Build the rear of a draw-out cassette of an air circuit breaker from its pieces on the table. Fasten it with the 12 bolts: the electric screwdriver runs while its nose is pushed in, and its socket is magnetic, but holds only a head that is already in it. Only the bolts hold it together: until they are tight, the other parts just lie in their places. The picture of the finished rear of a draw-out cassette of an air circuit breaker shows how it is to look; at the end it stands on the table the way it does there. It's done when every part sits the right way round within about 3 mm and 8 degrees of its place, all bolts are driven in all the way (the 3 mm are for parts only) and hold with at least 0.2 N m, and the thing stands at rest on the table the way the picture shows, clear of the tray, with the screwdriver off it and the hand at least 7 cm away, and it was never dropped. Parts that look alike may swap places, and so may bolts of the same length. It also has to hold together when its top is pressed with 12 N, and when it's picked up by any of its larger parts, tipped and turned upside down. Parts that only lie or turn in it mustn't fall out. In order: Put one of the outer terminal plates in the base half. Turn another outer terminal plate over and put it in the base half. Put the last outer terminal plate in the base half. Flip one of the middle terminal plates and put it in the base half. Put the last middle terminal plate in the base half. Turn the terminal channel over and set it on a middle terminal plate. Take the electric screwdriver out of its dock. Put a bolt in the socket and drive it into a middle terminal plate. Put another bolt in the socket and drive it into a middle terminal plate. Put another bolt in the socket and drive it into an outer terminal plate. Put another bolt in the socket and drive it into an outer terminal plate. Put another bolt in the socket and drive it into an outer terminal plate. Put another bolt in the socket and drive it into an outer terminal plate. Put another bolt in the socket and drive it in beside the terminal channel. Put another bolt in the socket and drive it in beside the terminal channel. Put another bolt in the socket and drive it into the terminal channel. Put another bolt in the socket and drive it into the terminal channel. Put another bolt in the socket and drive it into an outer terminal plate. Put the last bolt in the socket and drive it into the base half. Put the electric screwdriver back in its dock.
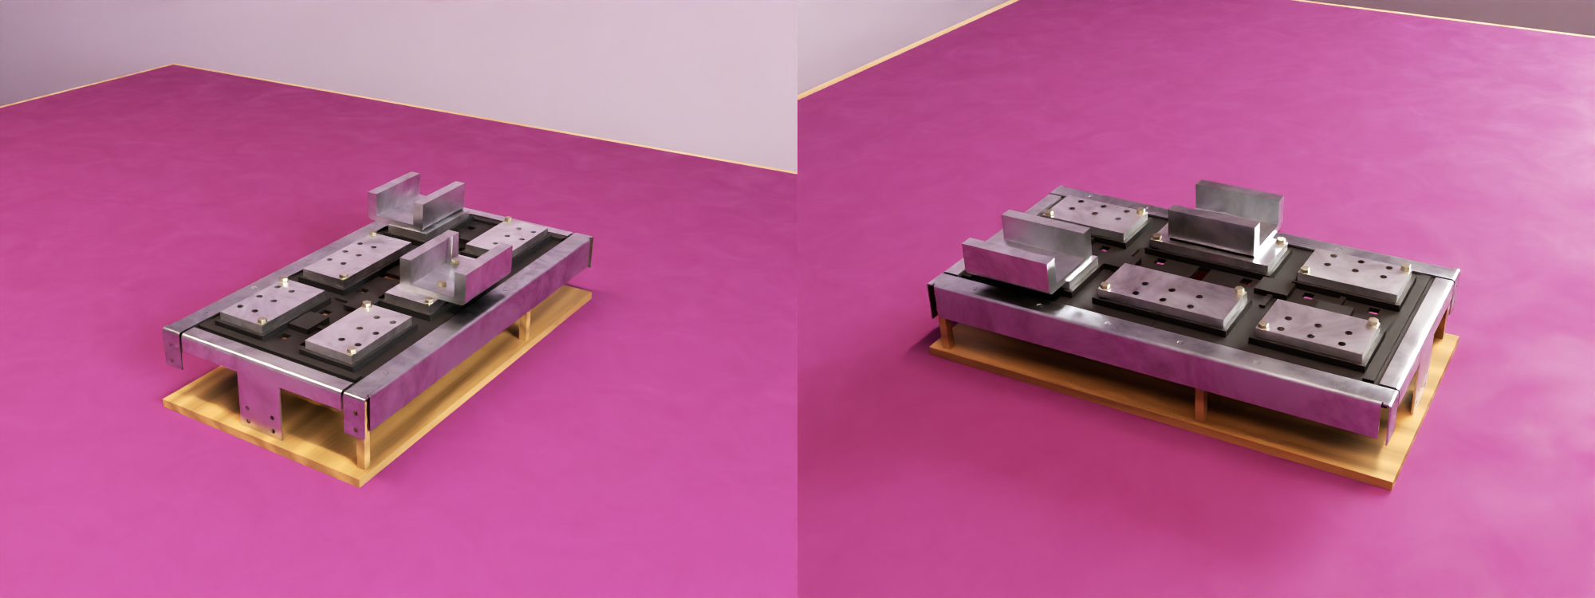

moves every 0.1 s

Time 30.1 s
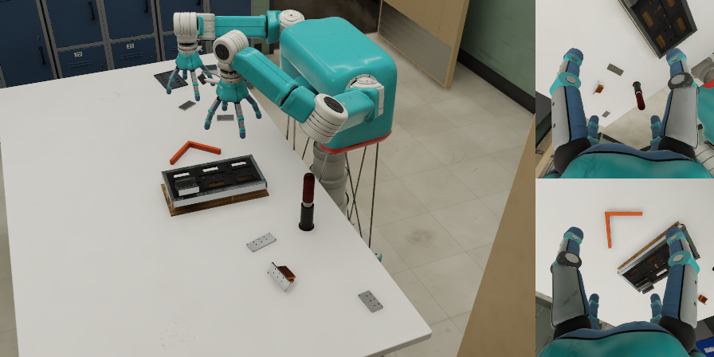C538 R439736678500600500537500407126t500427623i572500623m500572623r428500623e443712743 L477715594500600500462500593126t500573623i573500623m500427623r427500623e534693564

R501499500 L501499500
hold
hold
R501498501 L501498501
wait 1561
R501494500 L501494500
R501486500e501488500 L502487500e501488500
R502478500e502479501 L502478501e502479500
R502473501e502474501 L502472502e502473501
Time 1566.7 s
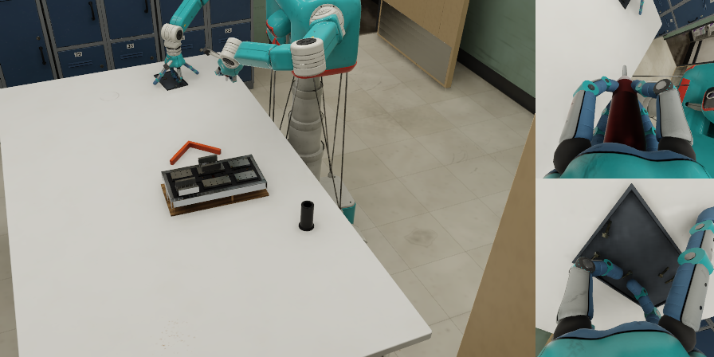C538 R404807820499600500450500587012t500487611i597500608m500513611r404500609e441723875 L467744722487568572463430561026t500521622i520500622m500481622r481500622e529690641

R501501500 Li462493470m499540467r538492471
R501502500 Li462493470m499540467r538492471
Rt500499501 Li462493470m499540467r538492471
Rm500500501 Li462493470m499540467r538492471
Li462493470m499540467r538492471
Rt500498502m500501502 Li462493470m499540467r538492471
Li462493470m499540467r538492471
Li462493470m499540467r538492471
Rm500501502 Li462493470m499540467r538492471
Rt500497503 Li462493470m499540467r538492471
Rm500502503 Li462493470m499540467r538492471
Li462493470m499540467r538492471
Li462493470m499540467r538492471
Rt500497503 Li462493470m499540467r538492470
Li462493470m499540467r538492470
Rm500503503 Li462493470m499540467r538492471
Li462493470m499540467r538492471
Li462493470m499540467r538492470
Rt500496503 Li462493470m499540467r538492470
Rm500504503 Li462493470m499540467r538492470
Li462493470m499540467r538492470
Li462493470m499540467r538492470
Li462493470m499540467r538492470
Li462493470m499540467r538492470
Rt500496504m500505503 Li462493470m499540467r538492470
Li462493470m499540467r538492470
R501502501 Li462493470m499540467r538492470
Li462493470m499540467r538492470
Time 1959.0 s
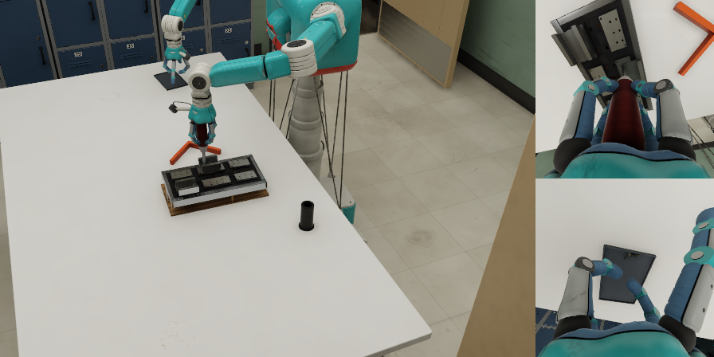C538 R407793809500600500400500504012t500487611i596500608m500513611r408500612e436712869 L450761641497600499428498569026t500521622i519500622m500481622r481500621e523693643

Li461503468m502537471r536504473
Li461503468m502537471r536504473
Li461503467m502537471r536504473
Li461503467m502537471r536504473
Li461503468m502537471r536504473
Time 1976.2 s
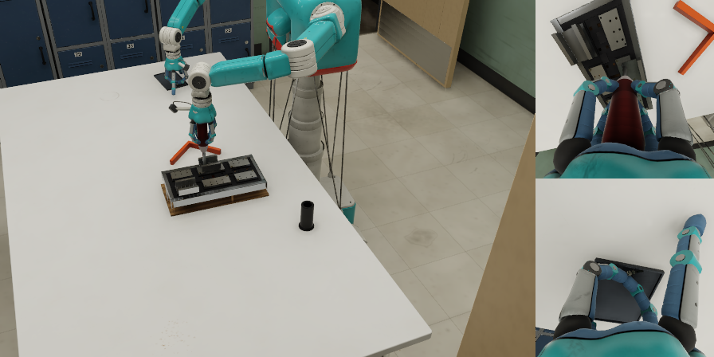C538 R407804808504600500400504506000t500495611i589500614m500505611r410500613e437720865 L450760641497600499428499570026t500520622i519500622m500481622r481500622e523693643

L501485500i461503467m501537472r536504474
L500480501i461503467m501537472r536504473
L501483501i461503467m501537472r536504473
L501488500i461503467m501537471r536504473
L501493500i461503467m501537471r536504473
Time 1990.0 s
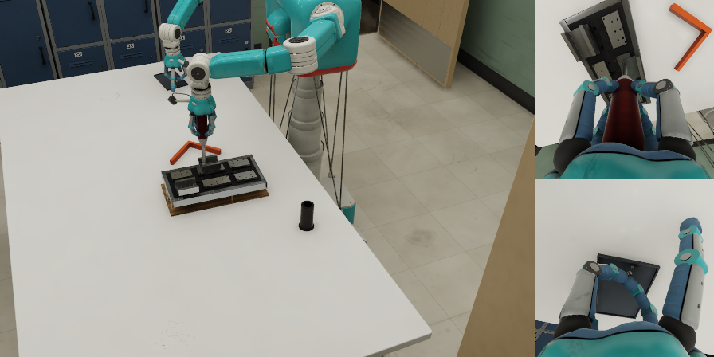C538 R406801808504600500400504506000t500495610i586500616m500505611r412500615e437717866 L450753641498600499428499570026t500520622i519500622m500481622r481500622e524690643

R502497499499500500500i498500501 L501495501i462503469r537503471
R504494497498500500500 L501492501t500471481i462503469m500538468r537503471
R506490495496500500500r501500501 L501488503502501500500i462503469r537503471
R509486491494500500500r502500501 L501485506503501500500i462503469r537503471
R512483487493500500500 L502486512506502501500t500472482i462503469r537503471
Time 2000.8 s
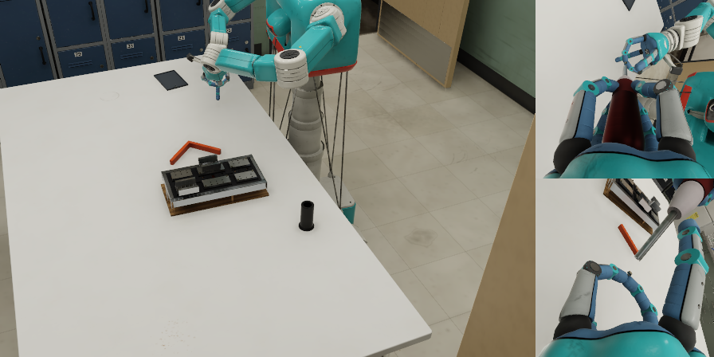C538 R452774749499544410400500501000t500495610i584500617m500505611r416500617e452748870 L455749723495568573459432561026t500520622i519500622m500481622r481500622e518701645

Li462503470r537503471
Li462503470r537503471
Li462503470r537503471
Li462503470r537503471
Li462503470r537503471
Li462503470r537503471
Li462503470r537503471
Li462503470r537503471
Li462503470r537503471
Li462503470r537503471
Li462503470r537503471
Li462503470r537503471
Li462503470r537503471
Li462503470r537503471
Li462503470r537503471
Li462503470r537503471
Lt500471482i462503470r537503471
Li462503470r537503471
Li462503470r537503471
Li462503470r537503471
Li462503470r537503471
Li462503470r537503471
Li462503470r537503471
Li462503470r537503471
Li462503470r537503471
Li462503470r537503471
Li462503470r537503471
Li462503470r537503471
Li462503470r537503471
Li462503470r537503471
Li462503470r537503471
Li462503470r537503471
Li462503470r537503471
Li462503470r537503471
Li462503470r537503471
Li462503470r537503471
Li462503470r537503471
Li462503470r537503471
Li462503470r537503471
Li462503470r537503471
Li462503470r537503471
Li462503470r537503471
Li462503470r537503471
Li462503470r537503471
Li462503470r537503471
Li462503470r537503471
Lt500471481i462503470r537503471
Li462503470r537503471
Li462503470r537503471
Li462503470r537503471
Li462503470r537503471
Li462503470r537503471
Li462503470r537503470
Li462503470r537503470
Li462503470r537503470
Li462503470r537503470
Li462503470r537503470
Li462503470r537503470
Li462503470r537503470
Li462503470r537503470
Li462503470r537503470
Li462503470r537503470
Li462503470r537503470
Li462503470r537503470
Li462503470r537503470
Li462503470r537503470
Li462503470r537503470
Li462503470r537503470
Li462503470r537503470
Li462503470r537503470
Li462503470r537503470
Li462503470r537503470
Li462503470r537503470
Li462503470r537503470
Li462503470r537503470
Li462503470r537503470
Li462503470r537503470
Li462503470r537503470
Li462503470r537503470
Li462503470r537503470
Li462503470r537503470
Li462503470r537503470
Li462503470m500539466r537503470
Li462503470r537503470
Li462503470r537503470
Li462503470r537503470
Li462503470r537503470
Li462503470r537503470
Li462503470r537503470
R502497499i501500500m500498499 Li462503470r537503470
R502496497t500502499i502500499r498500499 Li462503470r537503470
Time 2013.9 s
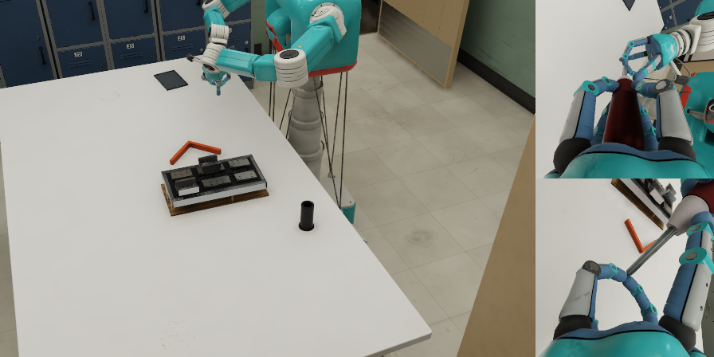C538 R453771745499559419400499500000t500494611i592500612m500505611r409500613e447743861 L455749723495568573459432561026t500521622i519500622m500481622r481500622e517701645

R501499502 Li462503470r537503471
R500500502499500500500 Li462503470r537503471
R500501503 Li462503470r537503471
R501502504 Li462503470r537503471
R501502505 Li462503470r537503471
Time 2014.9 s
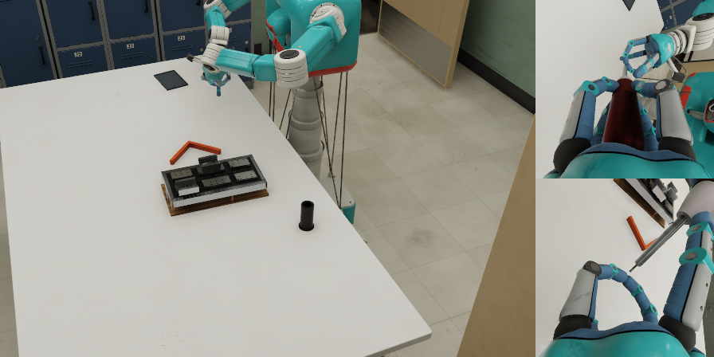C538 R453774748499558419400499500000t500495611i592500612m500505611r409500613e448744864 L455749723495568573459432561026t500521622i519500622m500481622r481500622e518701645

Li462503470r537503471
Li462503470r537503471
Li462503470r537503471
Li462503470r537503471
Li462503470r537503471
Li462503470r537503471
Li462503470r537503471
Li462503470r537503471
Li462503470r537503471
Li462503470r537503471
Li462503470r537503471
Li462503470r537503471
Li462503470r537503471
Li462503470r537503471
Li462503470r537503471
Li462503470r537503471
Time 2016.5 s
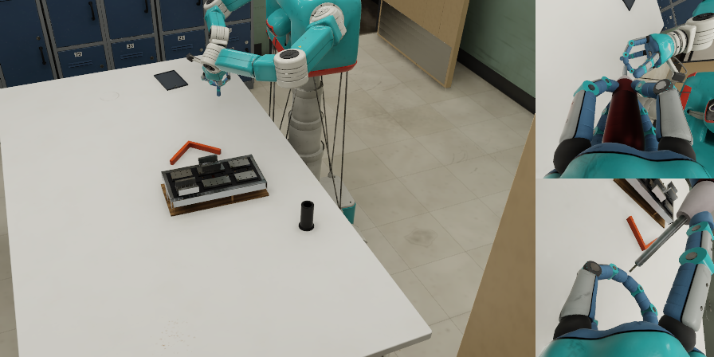C538 R453774748499558419400499500000t500495611i592500612m500505611r409500613e448744864 L455749723495568573459432561026t500521622i519500622m500481622r481500622e518701645

Li462503470r537503471
Li462503470r537503471
Li462503470r537503471
Li462503470r537503471
Li462503470r537503471
Li462503470r537503471
Li462503470r537503471
Li462503470r537503471
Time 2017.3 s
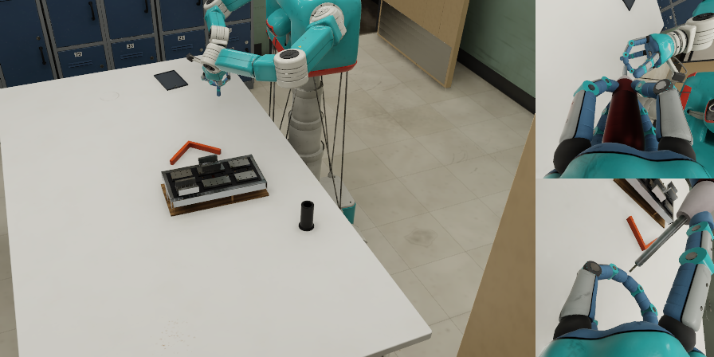C538 R453774748499558419400499500000t500495611i592500612m500505611r408500613e448744864 L455749723495568573459432561026t500521622i519500622m500481622r481500622e518701645

Li462503470r537503471
Li462503470r537503471
Li462503470r537503471
Li462503470r537503471
Li462503470r537503471
Ri501500500r497500497 L501497499i462503470r537503471
R500497502t500499500i502500499m500501500 L501496498i462503470r537503471
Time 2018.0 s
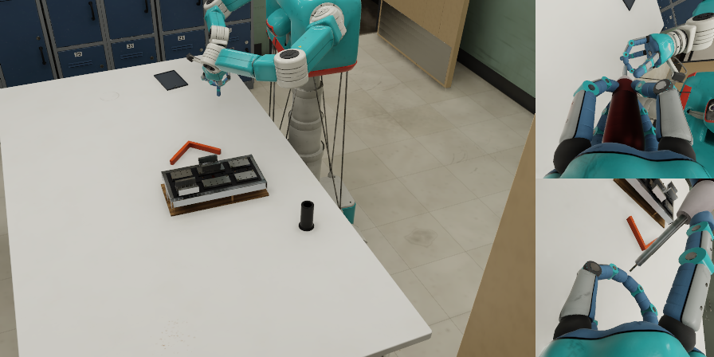C538 R453774748499558419400499500000t500495611i593500611m500505611r408500612e448744864 L455749723495568573459432561026t500521622i519500622m500481622r481500622e518701645

R499495506500502498500t500494500i503500497m500505500 L501494493498500500500i462503470r537503471
R497494510502506493500t500493500i503500497m500506500r494500495 L500492485497499499500i462503470r537503471
R493496514504511487500t500493500m500507500 L497492476495498498500i462503470r537503471
R489497518506517480500i503500497 L494494468491497497500i462503470r537503471
R485499520508522474500r498500498 L493497461488496496500i462503470r537503471
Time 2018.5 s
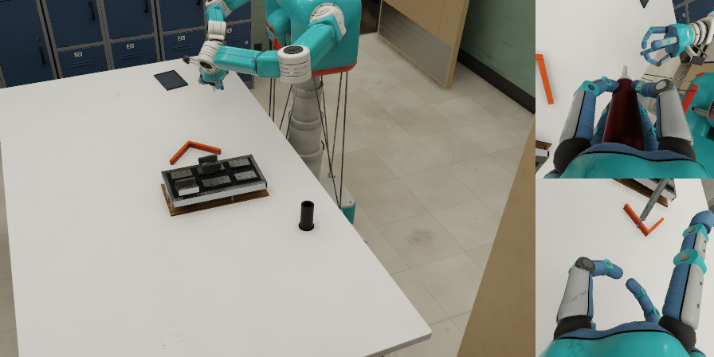C538 R449772756498564423405522521012t500487611i593500611m500512611r403500608e449744869 L453747710495576565454440566026t500521622i519500622m500481622r481500622e520698644

R482501520510526470500 L492498457487495496500i462503470r537503471
R481501519510529469500e501498503 L492499454487495496500i462503470r537503471e501486501
R481501519510531471500 L491497454486495496500i462503470r537503471
R481501520510532472500 L491496455486495496500i462503470r537503471
R481501520510533473500 L492497455486494497500i462503470r537503471
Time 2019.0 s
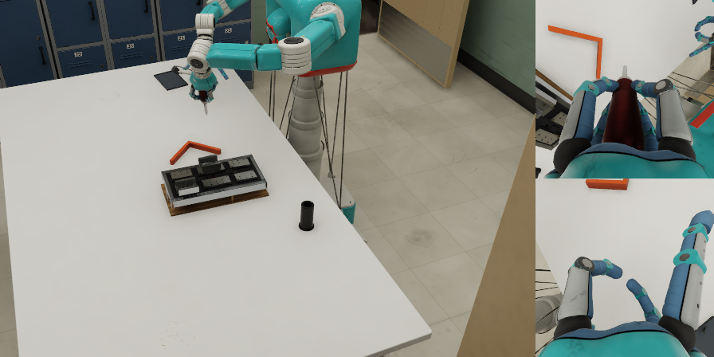C538 R438774767498578437456555570013t500487611i593500611m500513611r404500608e450744871 L447748685496590543444462573026t500521622i519500622m500481622r482500622e520691644

R481501519511535474500 L491498454486494497500i462503470r537503471
R481502520511536476500 L491498453486494497500i462503470r537503471
R480502520510536478500 L491498454486494498500i462503470r537503471
R480502520510537479500 L490497455486494498500i462503470r537503471
R481503520510539480500 L490498456486494498500i462503470r537503471
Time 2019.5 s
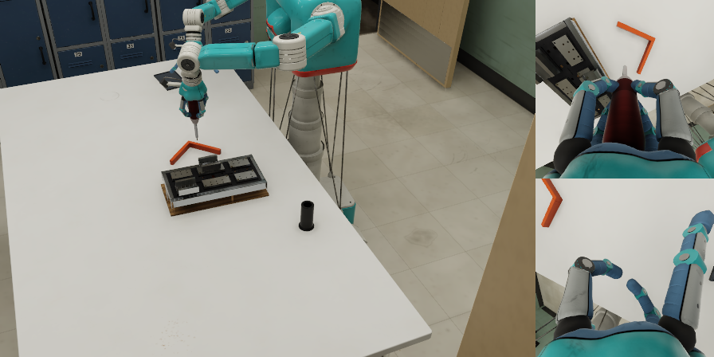C538 R427777778499589455535542583013t500487611i593500611m500513611r404500608e450744870 L442748659497598518434484573026t500521622i519500622m500481622r482500622e516689646

R481505520511540481500 L491500456486494499500i462503470r537503471
R481507521511542483500 L493503461488495499500i462503470r537503471
R481509522511543485500 L495506469491496499500i462503470r537503471
R480511522511545486500 L497510480493497500500i462503470r537503471
R479513521511546488500 L499512490i462503470r537503471
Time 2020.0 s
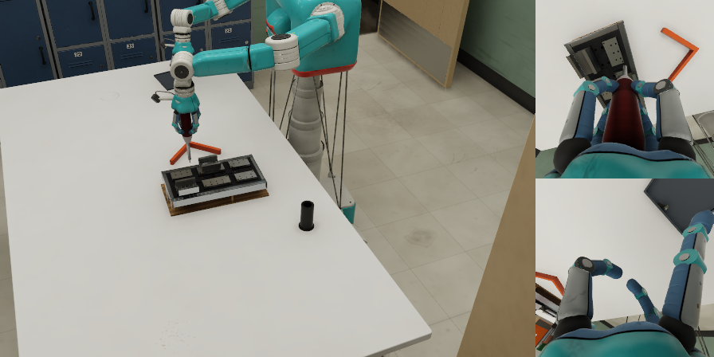C538 R416783791499597475595509531013t500487611i593500611m500513611r404500608e449744868 L438753641498600500428498569026t500521622i519500622m500481622r482500622e511690648

R479515521512546490500 L500511496498500500500i462503470r537503471
R479514522512547492500e501505488 L500507500i462503470r537503471
R481513521511545494500 L500503501i462503470r537503471
R484512518510539497500 Li462503470r537503471
R486509514508531499500 Li462503470r537503471
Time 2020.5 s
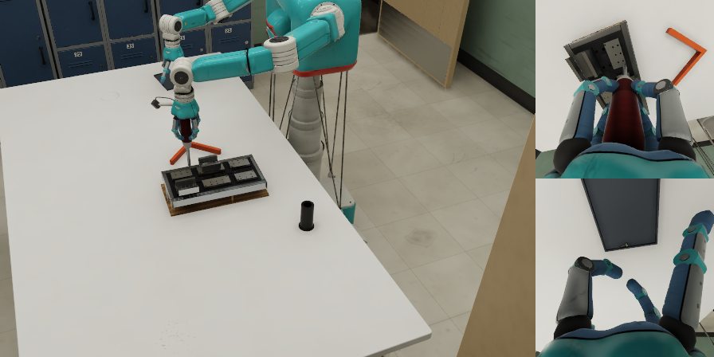C538 R405791802500600496589499454013t500487611i593500611m500513611r404500608e449745862 L438757641498600499428499569026t500521622i519500622m500481622r482500622e510692649

R491506510505522499500 Li462503470r537503471
R495503506503512500500 Li462503470r537503471
R499500502502505500500 Li462503470r537503471
Li462503470r537503471
Li462503470r537503471
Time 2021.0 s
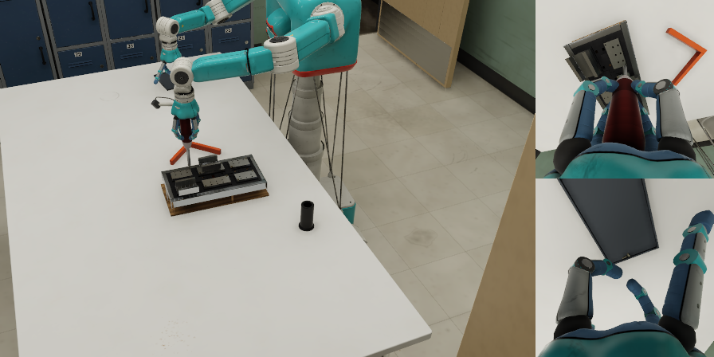C538 R403793804501600501580500440013t500487611i593500611m500513611r404500608e448745860 L438757641498600499428499569026t500521622i519500622m500481622r482500622e510692649

Li462503470r537503471
Li462503470r537503471
Li462503470r537503471
Li462503470r537503471
Li462503470r537503471
Li462503470r537503471
Li462503470r537503471
Li462503470r537503471
Li462503470r537503471
Li462503470r537503471
Li462503470r537503471
Li462503470r537503471
Li462503470r537503471
Li462503470r537503471
Li462503470r537503471
Li462503470r537503471
Li462503470r537503471
Li462503470r537503471
Li462503470r537503471
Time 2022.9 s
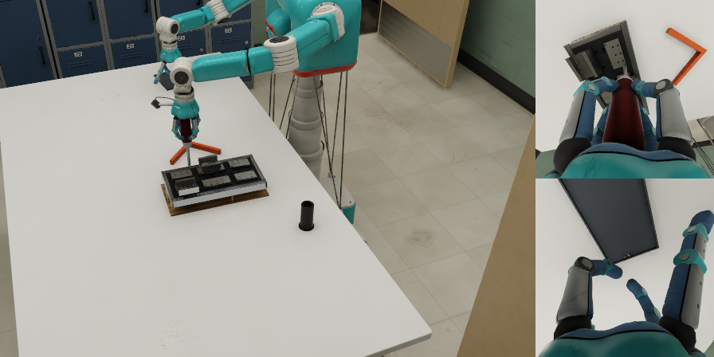C538 R403793804500600500580500440013t500487611i593500611m500513611r404500608e448745860 L438757641498600499428499569026t500521622i519500622m500481622r482500622e510692649

Li462503470r537503471
Li462503470r537503471
Li462503470r537503471
Li462503470r537503471
Li462503470r537503471
Li462503470r537503471
Li462503470r537503471
Li462503470r537503471
Li462503470r537503471
Li462503470r537503471
Li462503470r537503471
Li462503470r537503471
Li462503470r537503471
Li462503470r537503471
Li462503470r537503471
Li462503470r537503471
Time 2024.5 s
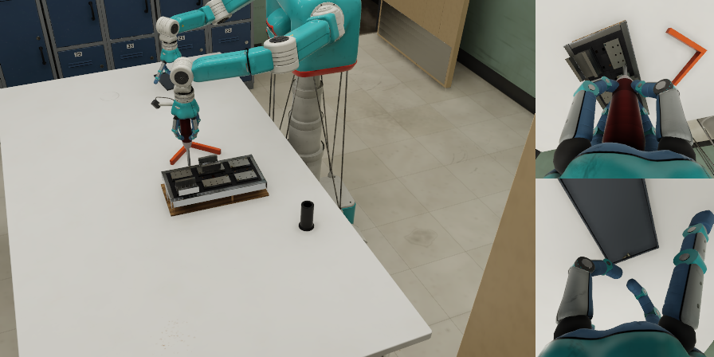C538 R403793804500600500580500440013t500487611i593500611m500513611r404500608e448745860 L438757641498600499428499569026t500521622i519500622m500481622r482500622e510692649

Li462503470r537503471
Li462503470r537503471
Li462503470r537503471
Li462503470r537503471
Li462503470r537503471
Li462503470r537503471
Li462503470r537503471
Lt500471480i462503470r537503471
Li462503470r537503471
Li462503470r537503471
Li462503470r537503471
Li462503470r537503471
Li462503470r537503471
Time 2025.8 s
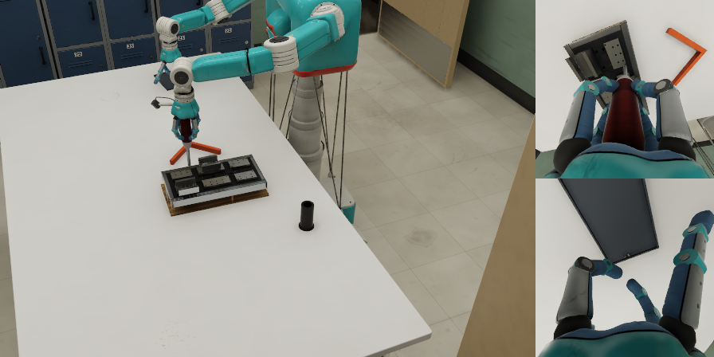C538 R403793804500600500580500440013t500487611i593500611m500513611r404500608e448745860 L438757641498600499428499569026t500521622i519500622m500481622r482500622e510692649

Li462503470r537503471
Li462503470r537503471
Li462503470r537503471
Li462503470r537503471
Li462503470r537503471
Li462503470r537503471
Li462503470r537503471
Li462503470r537503471
Li462503470r537503471
Li462503470r537503471
Li462503470r537503471
Li462503470r537503471
Li462503470r537503471
Li462503470r537503471
Li462503470r537503471
Li462503470r537503471
Li462503470r537503471
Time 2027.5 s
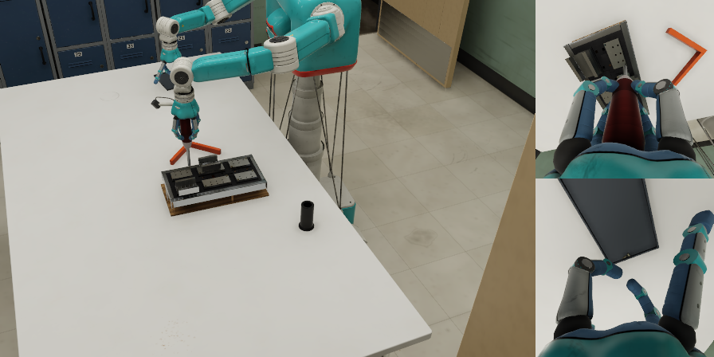C538 R403793804500600500580500440013t500487611i593500611m500513611r404500608e448745860 L438757641498600499428499569026t500521622i519500622m500481622r482500622e510692649

Li462503470r537503471
Li462503470r537503471
Li462503470r537503471
L501498501i462503470r537503471
L501499501i462503470r537503471
L501500501i462503470r537503471
L501500500500500501500i462503470r537503471
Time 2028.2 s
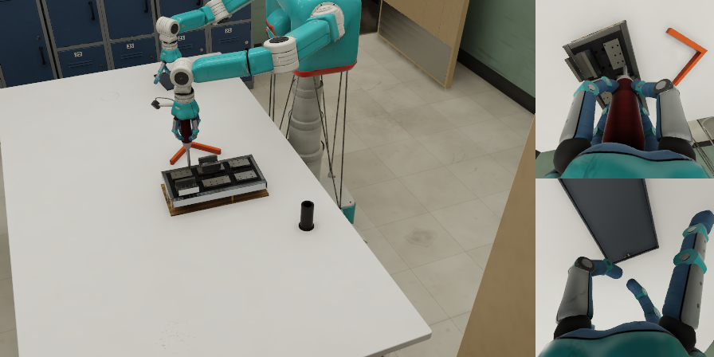C538 R403793804500600500580500440013t500487611i593500611m500513611r404500608e448745860 L438757641498600499428499569026t500521622i519500622m500481622r482500622e510693649

L501500500i462503470r537503471
Li462503470r537503471
L501499501i462503470r537503471
L501500501i462503470r537503471
L501500500i462503470r537503471
